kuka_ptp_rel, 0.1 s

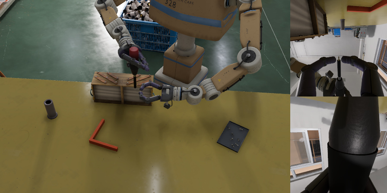R joints 70 11 -76 74 1 -8 -23, 609 96 1116, 62 78 1, -78 62 1, 0, tips 0 24 142, 0 31 158. L joints 60 31 -97 68 22 28 -19, 550 59 936, 45 -89 -3, 89 45 -1, 12, tips 0 14 130, 0 -14 130. Torso joints 497. Base. Camera 1282 576 1781, -60 -39 -70, -56 83 1

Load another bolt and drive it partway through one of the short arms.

R: PTP_REL {A1 -0.82, A2 2.92, A3 0.01, A4 3.38, A5 0.04, A6 -0.20, A7 -0.01}
R: SET_thumb({thumb_x 0.0, thumb_y -0.5, thumb_z 1.0})
L: PTP_REL {A1 2.09, A2 1.59, A3 -1.06, A4 7.22, A5 -2.72, A6 -7.60, A7 -0.51}
L: GRIP(11.4)
